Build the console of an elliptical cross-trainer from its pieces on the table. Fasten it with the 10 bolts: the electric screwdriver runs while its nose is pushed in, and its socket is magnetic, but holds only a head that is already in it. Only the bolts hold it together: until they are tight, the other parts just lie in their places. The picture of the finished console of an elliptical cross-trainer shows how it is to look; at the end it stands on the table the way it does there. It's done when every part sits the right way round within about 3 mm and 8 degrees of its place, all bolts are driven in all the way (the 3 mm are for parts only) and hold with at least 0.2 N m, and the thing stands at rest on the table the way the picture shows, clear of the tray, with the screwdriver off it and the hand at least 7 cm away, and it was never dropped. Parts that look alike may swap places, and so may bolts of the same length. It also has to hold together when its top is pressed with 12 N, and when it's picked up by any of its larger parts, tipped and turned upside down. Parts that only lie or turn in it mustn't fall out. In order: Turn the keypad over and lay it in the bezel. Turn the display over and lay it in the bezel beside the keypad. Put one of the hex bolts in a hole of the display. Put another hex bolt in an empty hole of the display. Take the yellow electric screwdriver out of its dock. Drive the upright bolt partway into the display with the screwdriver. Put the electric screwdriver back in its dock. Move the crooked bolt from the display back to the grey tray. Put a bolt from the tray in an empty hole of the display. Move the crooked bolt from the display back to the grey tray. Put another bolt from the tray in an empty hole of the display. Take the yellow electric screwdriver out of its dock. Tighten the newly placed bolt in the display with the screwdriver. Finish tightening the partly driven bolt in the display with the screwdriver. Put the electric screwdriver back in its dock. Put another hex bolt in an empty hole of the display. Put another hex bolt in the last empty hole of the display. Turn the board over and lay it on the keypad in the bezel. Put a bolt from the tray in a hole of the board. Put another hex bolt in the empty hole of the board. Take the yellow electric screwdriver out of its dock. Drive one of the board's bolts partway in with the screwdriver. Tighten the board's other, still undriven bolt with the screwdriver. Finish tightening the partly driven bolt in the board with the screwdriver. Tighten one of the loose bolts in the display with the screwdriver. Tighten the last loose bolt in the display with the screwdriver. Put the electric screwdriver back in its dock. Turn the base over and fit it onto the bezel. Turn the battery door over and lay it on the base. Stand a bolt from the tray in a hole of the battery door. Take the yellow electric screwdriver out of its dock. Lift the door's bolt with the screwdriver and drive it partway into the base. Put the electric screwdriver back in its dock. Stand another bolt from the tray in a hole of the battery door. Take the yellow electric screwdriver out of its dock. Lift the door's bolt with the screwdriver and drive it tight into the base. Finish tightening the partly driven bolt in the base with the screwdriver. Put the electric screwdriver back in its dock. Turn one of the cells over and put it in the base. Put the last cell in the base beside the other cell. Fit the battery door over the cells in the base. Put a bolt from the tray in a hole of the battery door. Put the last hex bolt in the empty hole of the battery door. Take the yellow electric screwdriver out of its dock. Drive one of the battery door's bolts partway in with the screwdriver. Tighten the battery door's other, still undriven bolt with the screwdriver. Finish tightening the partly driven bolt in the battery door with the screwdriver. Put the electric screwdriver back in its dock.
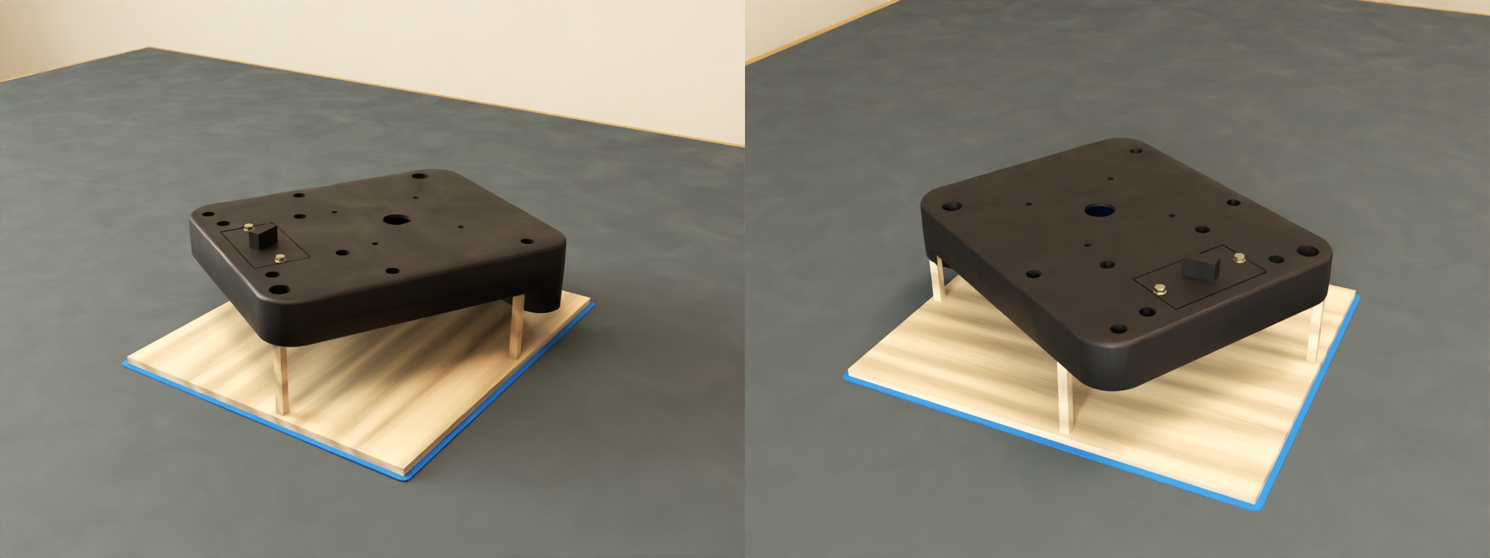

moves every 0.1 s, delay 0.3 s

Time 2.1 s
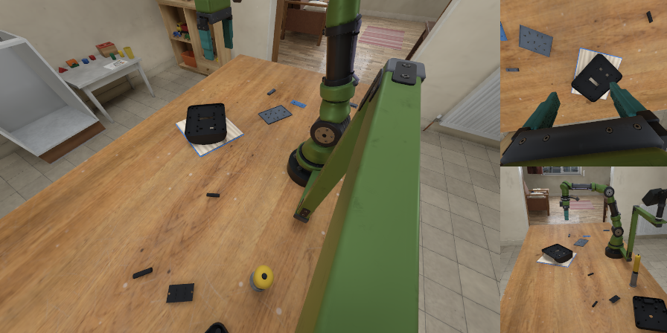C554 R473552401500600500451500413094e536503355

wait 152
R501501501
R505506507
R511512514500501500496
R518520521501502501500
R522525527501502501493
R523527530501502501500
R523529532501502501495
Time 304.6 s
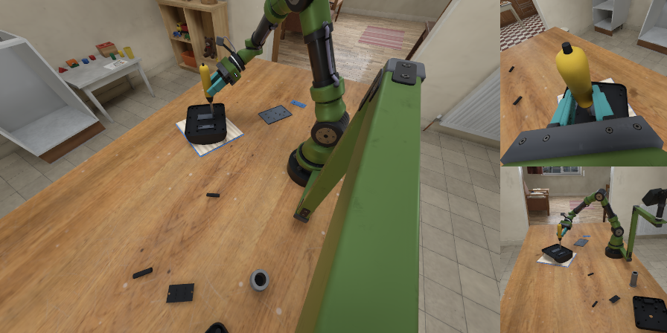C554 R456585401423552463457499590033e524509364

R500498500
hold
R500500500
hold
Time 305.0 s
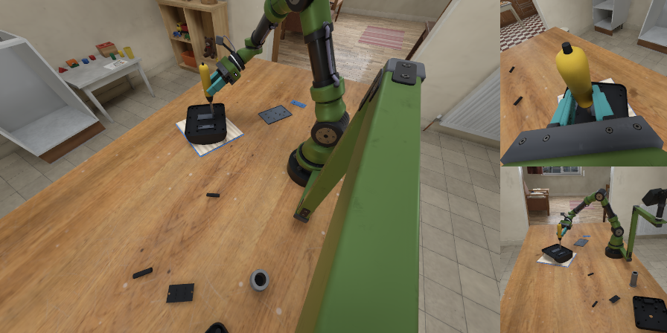C554 R456584401423552463457500590033e525509363

hold
hold
hold
hold
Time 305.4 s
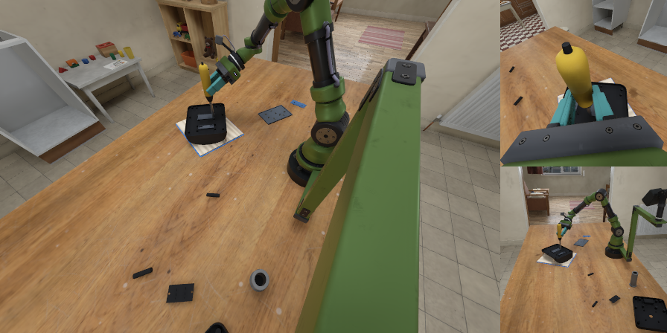C554 R456584401423552463457500590033e525509363

hold
hold
hold
hold
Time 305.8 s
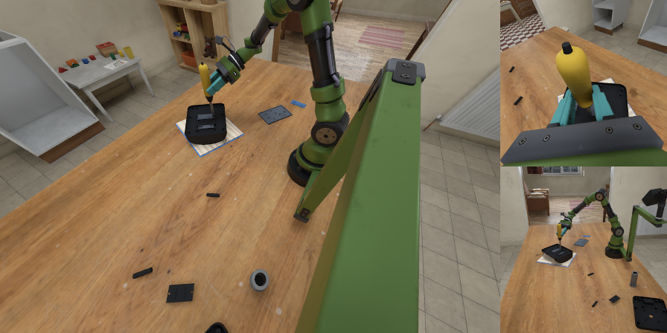C554 R456584401423552463457500590033e525509363

hold
hold
hold
hold
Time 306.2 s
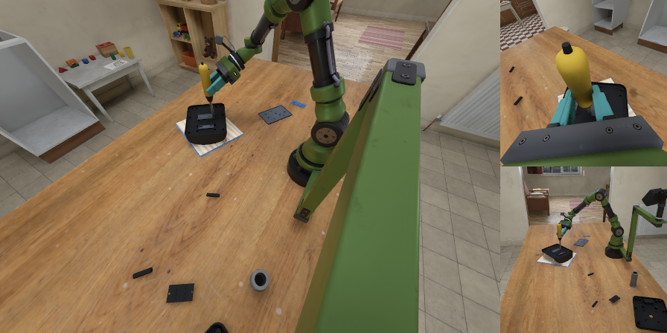C554 R456584401423552463457500590033e525509363

hold
hold
hold
hold
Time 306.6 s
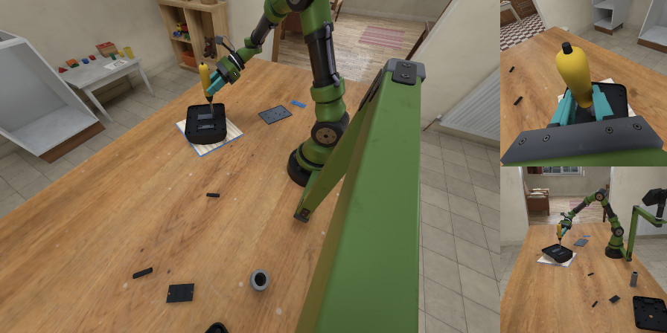C554 R456584401423552463457500590033e525509363

hold
R500499500
R500492500
R500484501500500500500
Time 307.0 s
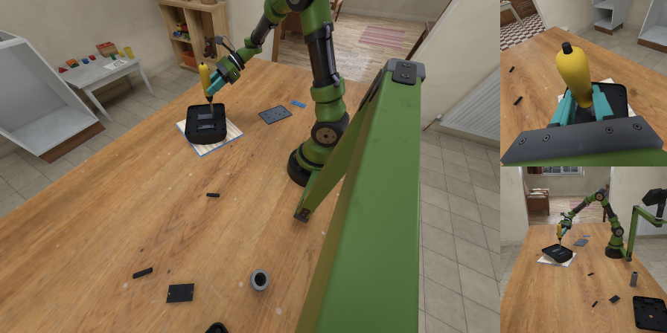C554 R456584401423552463457500590033e525509363

R500485502
R500493501
hold
hold
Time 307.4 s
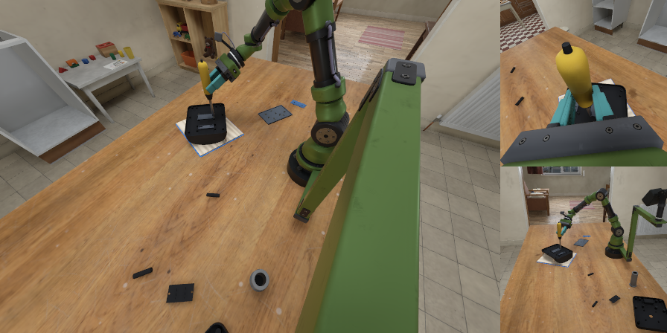C554 R456581401423553463457500590033e526508362

hold
hold
hold
hold
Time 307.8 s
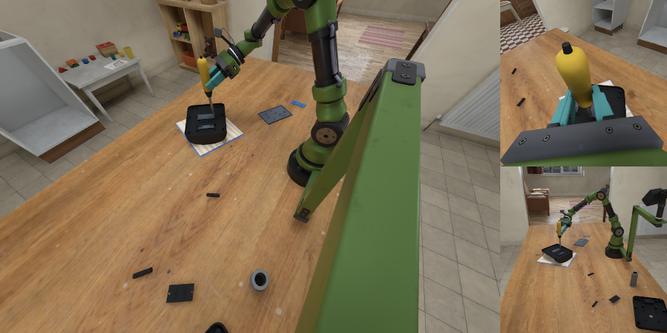C554 R456579401423553463457500590033e527508362

R500499500
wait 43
R500498500
R500494500
R501489500
R501484500
R501483498
R502487493500498501500
R504492487500496501500
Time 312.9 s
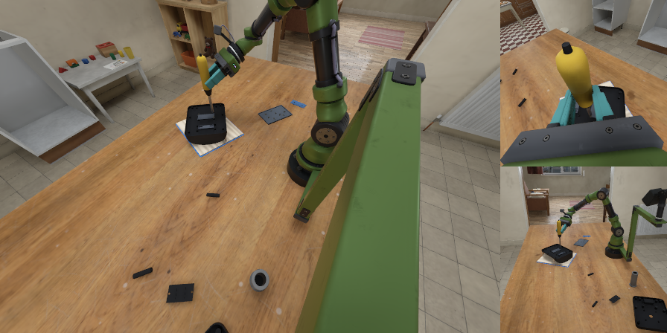C554 R456577401423553463457500590033e528507361

R506496478500493500500
R508499468500490500500
R510500458500487500500
R512500451499485500500
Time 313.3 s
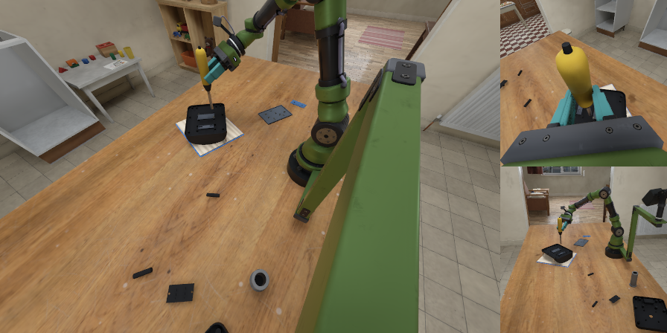C554 R457571398424552461454499589033e531505359

R513499448499485500500
R515500448500485500500
R516500446500484500500
R517500445500484500500
